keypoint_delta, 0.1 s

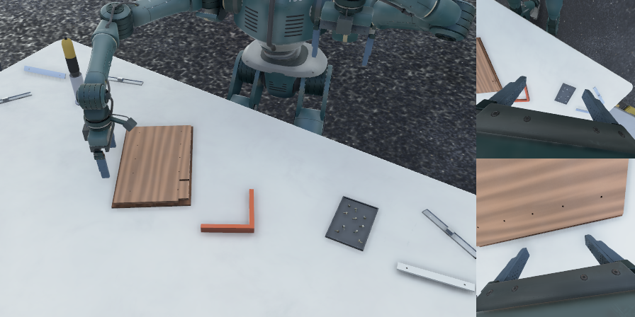R -350 884 939, 0 100 1, 5 1 -100, 110. L 249 592 995, 0 100 -1, 96 0 -29, 110. Base. Camera 1692, 0 68 73, 100 -1 0

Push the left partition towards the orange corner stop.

R501503500 B500500500
